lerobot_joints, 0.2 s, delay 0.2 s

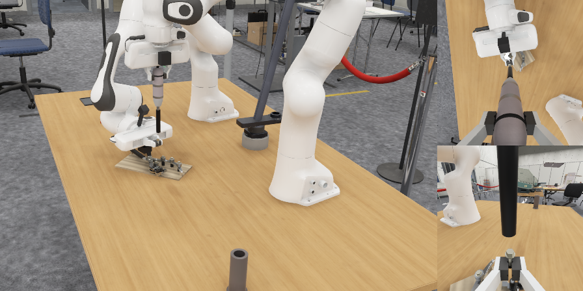R joints 20 40 13 120 97 78 19, 419 100 872, -34 94 -2, 94 34 -1, 4. L joints 28 -21 7 140 4 60 -48, 414 111 1098, 1 -2 -100, -98 -18 0, 32. Camera 856 1510 1522, -39 -83 -41, -91 41 4
{"right_j1.pos": 20.2, "right_j2.pos": 39.7, "right_j3.pos": 13.0, "right_j4.pos": 120.3, "right_j5.pos": 96.8, "right_j6.pos": 77.9, "right_j7.pos": 19.4, "right_grip.pos": 5, "left_j1.pos": 27.8, "left_j2.pos": -20.7, "left_j3.pos": 6.6, "left_j4.pos": 139.8, "left_j5.pos": 3.7, "left_j6.pos": 59.9, "left_j7.pos": -47.7, "left_grip.pos": 40}

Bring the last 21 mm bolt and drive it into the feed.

{"right_j1.pos": 20.2, "right_j2.pos": 39.6, "right_j3.pos": 13.0, "right_j4.pos": 120.4, "right_j5.pos": 96.8, "right_j6.pos": 77.9, "right_j7.pos": 19.4, "right_grip.pos": 0, "left_j1.pos": 27.8, "left_j2.pos": -19.2, "left_j3.pos": 6.7, "left_j4.pos": 141.3, "left_j5.pos": 3.7, "left_j6.pos": 56.9, "left_j7.pos": -47.8, "left_grip.pos": 0}
